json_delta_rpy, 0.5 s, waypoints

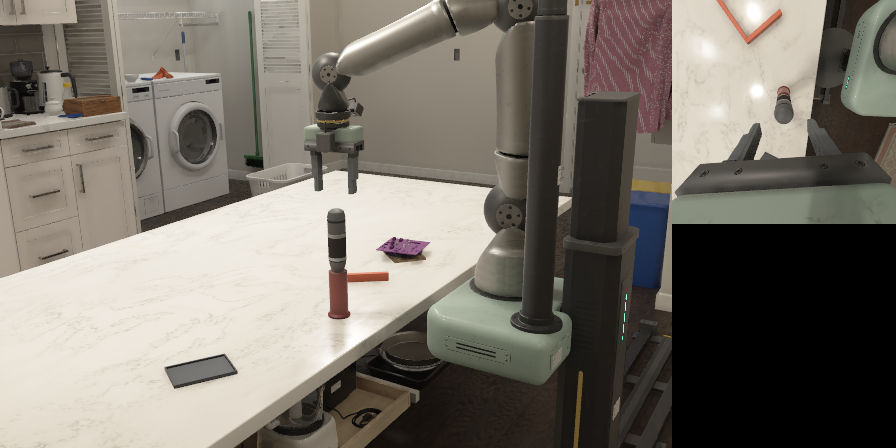R 352 163 280, 0 0 -100, -99 -14 0, 66. Base. Camera -463 1301 604, 56 -78 -28, -82 -58 -3

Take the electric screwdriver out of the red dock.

{"arm": {"position": {"x": 0.9, "y": -0.4, "z": -25.3}, "grip": 0.54}, "base": {"forward": 0.0, "left": 0.1, "turn_left": 0.0}}
